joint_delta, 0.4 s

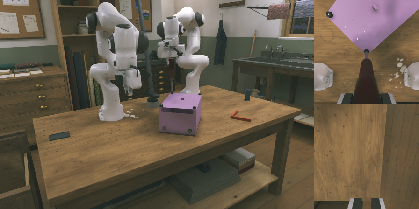R joints -37 3 27 116 -1 62 -100, 611 -461 330, 0 0 -100, 100 0 0, 13. L joints 40 -28 17 138 9 69 52, 264 10 382, 0 0 -100, -1 -100 0, 36. Camera 1519 -845 592, -82 48 -32, 51 86 -3

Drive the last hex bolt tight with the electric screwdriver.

L500500501506500493500490
